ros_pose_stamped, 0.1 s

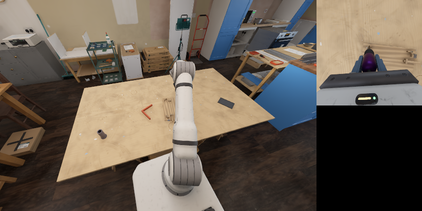R 684 -336 163, 0 -40 -92, -100 6 -3, 35. Base. Head -19 48. Camera -1 125 824, 63 -21 -74, -32 -95 0
pose: {position: {x: 0.6845, y: -0.3361, z: 0.1629}, orientation: {x: 0.668, y: -0.716, z: 0.149, w: 0.140}}
gripper: {position: 0.0350}
base: {forward: 0.0000, left: 0.0000, turn_left: 0.000}
head: {pan: -0.324, tilt: 0.836}

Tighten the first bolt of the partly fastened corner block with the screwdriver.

pose: {position: {x: 0.6844, y: -0.3371, z: 0.1746}, orientation: {x: 0.668, y: -0.717, z: 0.147, w: 0.136}}
gripper: {position: 0.0003}
base: {forward: 0.0000, left: 0.0000, turn_left: 0.001}
head: {pan: -0.321, tilt: 0.836}
